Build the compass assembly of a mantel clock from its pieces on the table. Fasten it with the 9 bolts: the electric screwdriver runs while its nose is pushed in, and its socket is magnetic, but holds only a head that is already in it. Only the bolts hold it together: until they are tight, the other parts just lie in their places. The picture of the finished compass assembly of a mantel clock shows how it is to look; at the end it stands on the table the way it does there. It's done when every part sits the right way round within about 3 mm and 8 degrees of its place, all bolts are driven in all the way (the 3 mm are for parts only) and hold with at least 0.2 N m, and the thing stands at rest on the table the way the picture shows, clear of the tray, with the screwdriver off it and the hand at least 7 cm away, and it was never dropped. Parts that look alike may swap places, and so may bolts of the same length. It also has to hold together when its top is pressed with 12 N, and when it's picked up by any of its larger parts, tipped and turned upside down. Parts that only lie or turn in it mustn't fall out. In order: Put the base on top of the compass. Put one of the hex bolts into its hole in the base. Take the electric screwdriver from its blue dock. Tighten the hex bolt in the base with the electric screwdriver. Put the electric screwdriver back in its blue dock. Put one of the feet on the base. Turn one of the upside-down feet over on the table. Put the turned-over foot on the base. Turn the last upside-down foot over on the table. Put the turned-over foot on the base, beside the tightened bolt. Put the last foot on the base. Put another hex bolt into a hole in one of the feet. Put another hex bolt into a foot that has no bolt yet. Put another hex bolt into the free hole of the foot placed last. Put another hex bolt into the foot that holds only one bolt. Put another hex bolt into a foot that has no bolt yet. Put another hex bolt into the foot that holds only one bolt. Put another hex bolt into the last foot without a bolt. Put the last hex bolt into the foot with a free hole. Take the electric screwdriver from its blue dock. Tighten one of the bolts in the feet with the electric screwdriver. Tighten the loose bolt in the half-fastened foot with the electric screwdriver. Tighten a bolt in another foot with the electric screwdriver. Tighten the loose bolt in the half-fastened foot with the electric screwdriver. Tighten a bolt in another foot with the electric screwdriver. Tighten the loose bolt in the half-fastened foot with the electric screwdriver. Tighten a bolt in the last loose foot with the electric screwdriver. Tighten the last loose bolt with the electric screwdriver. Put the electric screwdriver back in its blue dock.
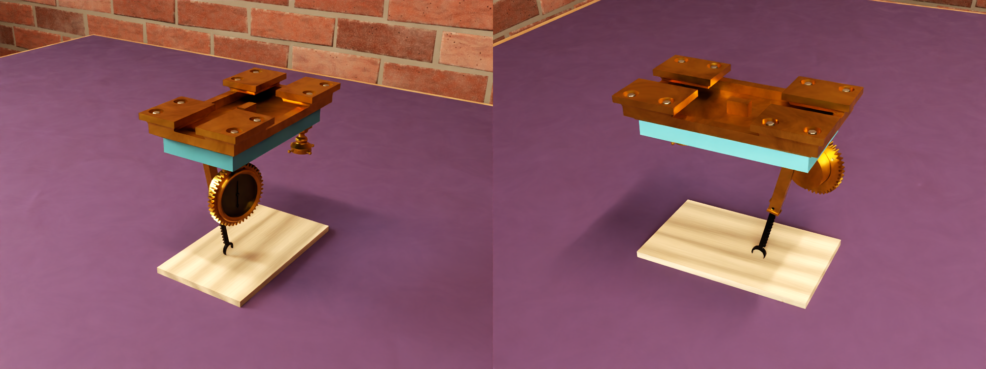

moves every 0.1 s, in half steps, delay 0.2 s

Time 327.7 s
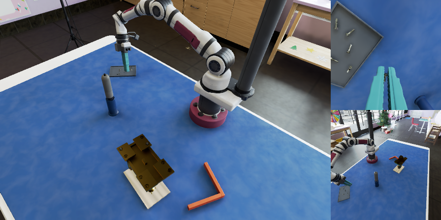C547 R452664470507591459553462424006

R525466393468540461500
R525466393472536459500
R527470392473534457500
R529472393475534456500
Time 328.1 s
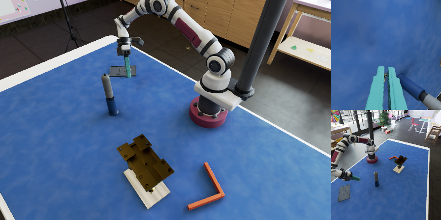C547 R457657449512577437517436425006

R527474397475534456500
R527472397478532456500
R525470395479530454500
R523468394482528453500
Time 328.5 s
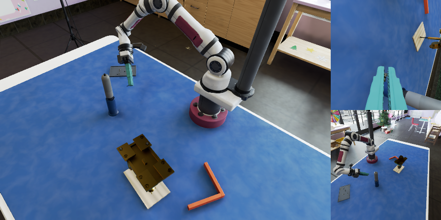C547 R463652427516561422478425437006

R521468398482526453500
R520468399482526453500
R523470399485524453500
R523472399485522453500
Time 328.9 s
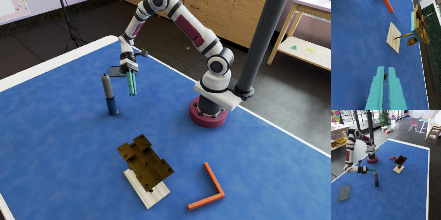C547 R467646406517545413443432454006

R523472399486522454500
R522474401488522455500
R524476402488520455500
R524476404490518456500
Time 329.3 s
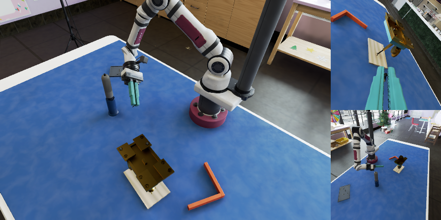C547 R472640385515532406417452471006

R525478403491518457500
R526480405492516460500
R521482414492514464500
R514486429494512472500
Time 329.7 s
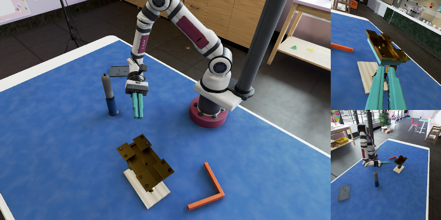C547 R478636364510522403404479485006

R510492450496508481500
R507496469496504488500
R504498486499502494500
hold
